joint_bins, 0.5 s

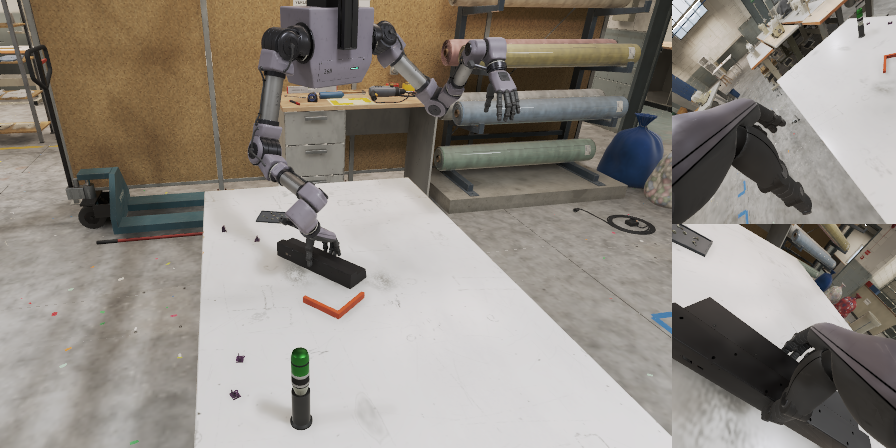R joints 0 17 83 53 -93 -106, 329 -297 42, 0 0 -100, -22 98 0, 77, tips 15 2 125, 25 95 125, 5 95 125, -15 93 122, -37 89 109. L joints 26 36 123 55 -103 0, 499 331 460, 0 1 -100, -87 50 0, 96, tips 15 12 123, 26 -105 124, 5 -106 125, -16 -106 122, -40 -102 103. Torso joints 605. Base. Camera 1368 -1118 831, -68 58 -45, 64 76 2

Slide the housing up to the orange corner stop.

160 146 77 141 127 101 166 128 128 128 128 128 128 128 128 128 128 128 128 128 128 128 128 128 128 128 128 128 255 128 128 128 128 128 128 128 128 128 128 128 128 128 128 128 128 128 128 128
